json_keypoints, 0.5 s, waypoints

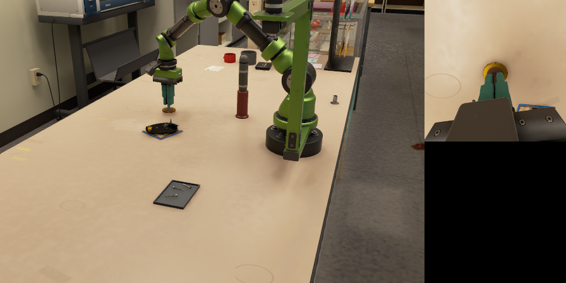R 481 -137 44, 0 0 -100, -99 11 0, 7. Camera -180 1260 576, 30 -86 -41, -94 -33 0
{"arm": {"points": [480.9, -136.9, 164.4, 494.0, -138.7, 44.4, 467.3, -135.7, 44.4]}}

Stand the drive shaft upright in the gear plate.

{"arm": {"points": [481.4, -137.1, 189.6, 493.3, -138.8, 69.6, 469.1, -136.0, 69.7]}}
